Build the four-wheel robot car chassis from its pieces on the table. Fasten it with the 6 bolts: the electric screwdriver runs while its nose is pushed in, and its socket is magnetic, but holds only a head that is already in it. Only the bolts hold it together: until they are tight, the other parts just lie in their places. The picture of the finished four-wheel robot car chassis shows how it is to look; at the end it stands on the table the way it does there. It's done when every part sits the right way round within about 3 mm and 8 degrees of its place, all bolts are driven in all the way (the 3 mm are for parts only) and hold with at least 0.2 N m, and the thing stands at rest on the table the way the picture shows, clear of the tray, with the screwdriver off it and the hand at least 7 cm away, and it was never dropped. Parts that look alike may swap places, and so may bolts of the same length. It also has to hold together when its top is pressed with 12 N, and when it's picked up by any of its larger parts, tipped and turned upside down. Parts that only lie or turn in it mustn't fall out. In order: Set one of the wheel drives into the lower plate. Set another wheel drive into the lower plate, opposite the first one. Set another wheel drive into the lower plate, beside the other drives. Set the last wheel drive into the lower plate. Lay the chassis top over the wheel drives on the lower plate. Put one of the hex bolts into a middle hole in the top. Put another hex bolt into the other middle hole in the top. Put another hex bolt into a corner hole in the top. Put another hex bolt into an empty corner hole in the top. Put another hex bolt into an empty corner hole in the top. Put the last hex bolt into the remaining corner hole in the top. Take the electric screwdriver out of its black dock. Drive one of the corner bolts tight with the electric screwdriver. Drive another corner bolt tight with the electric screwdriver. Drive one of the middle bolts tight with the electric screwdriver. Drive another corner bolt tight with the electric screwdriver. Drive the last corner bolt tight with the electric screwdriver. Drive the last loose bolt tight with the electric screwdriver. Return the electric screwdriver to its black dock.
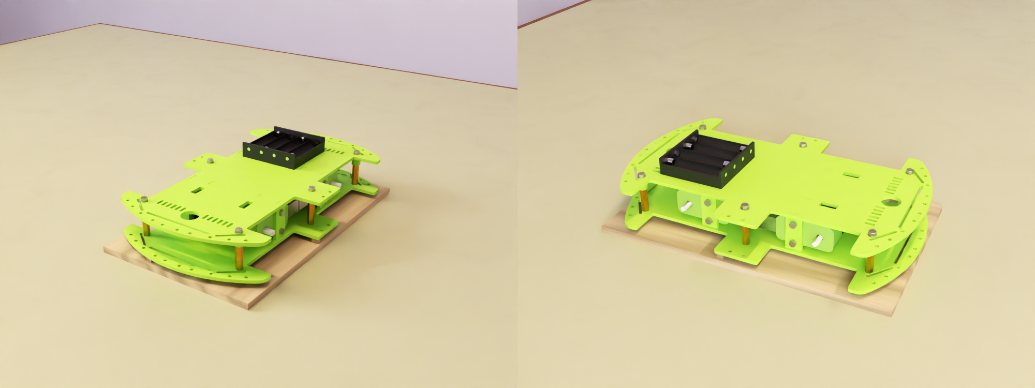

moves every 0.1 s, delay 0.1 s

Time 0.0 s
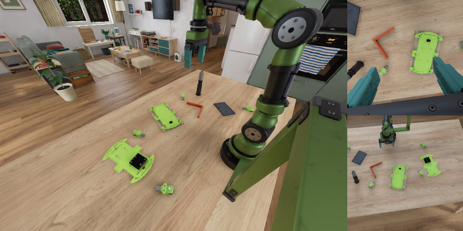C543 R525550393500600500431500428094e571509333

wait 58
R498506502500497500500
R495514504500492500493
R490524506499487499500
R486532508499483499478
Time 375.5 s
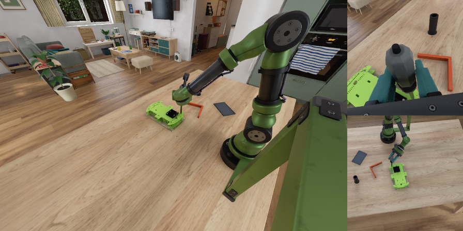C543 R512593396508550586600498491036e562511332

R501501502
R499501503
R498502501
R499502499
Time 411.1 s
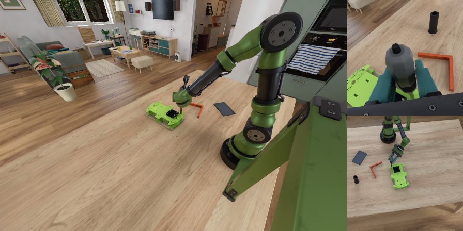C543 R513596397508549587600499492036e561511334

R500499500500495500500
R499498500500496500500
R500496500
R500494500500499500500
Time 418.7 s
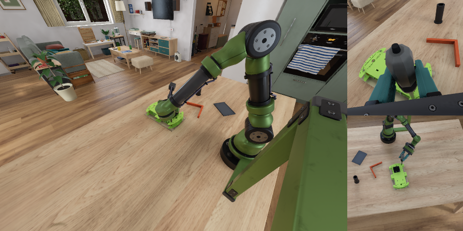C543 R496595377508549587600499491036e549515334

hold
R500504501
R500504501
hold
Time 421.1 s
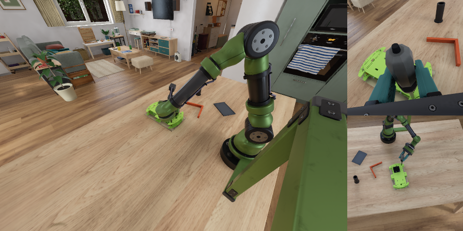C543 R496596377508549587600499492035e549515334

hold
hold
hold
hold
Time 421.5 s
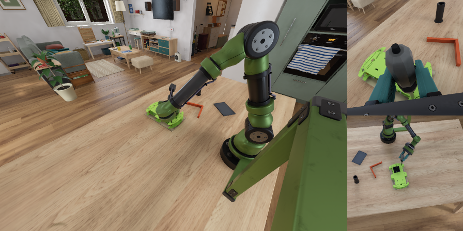C543 R497596377508549587600499491036e549515334

hold
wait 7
R500501501
R500500501500499500500
R500499500500497500500
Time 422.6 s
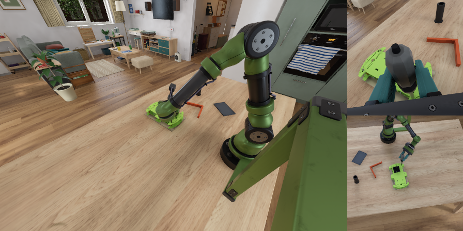C543 R496596377508549587600499492036e549515334

R500499500500495500500
R500499500500495500500
R500498500500497500500
R500496500
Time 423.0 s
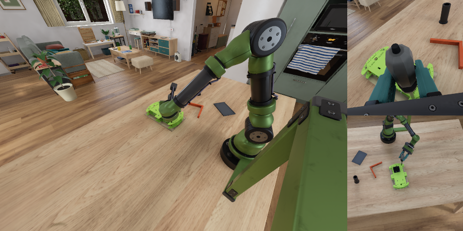C543 R496595377502549587600499498036e552514333

R500494501
R500491502
R500491503
R500494503
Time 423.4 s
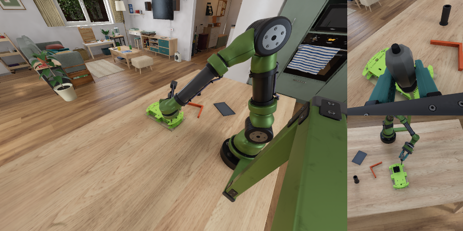C543 R496593378502549587600499498036e553513332

hold
hold
hold
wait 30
R498497501
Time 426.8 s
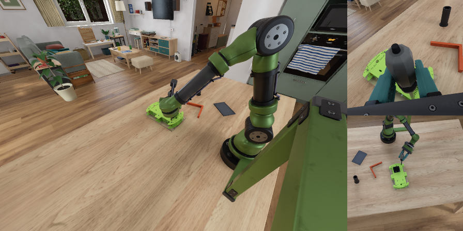C543 R496592379502549587600499498036e554513332

R495493504
R489493509500501500500
R482496514500502500500
R475499519500502500500
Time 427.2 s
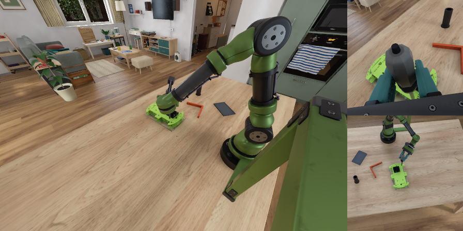C543 R492590382504549587600499496036e552514334

R471499522500503500500
R471498522
R474498520501502500500
R481501515
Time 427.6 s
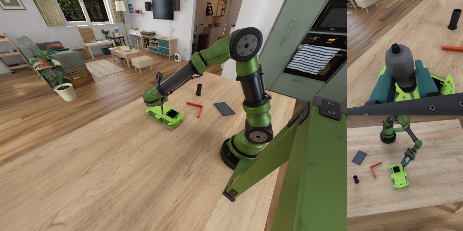C543 R480589392507549587600498492036e542520339

R487505509500501500500
R493504504
hold
R500500500
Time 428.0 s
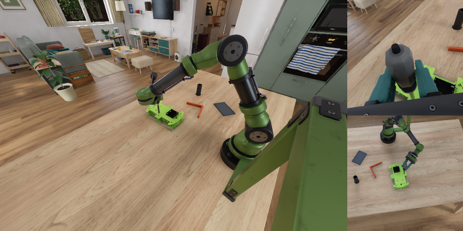C543 R477591394508549587600498492036e538522340

hold
hold
R500499500
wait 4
R499501498
R499503495
R499503495
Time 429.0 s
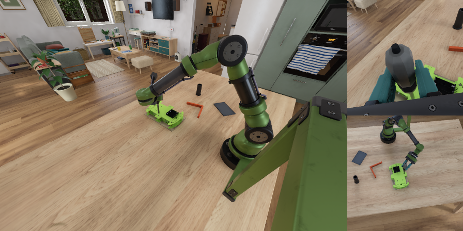C543 R476592394508549587600498492036e538523340

R499503496
R499503497
R500503498
R500503499
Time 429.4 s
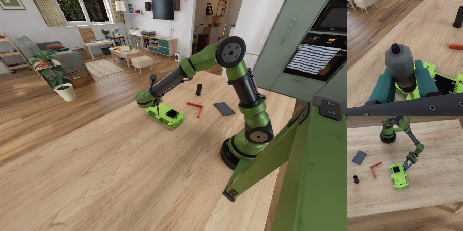C543 R476593392508549587600498492036e537523340

R500503499
R500502500
R500503500
R500502500
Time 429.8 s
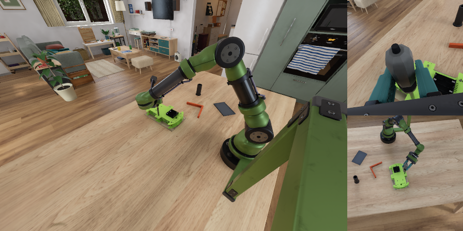C543 R476594392508549587600498492036e537523340

R500504500
R501505500
R501505500
hold
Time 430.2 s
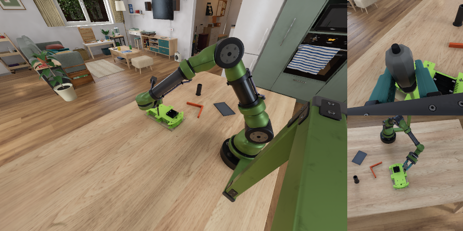C543 R476595392508549587600499492036e536524340

R500505500
R501505500
hold
hold
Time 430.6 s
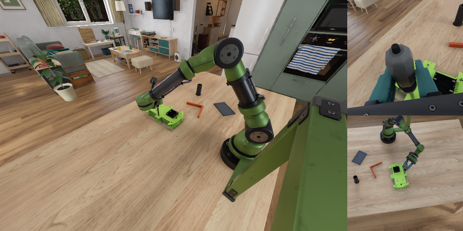C543 R476595392508549587600499492036e536524340

R501504501
R501505501
hold
hold
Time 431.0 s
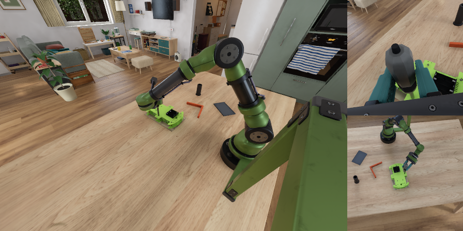C543 R476595392508549587600499492036e536524340

hold
R501504501
hold
hold
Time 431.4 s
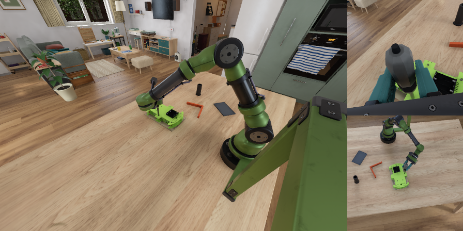C543 R476596392508549587600499492036e536524340

hold
R501504500
hold
hold
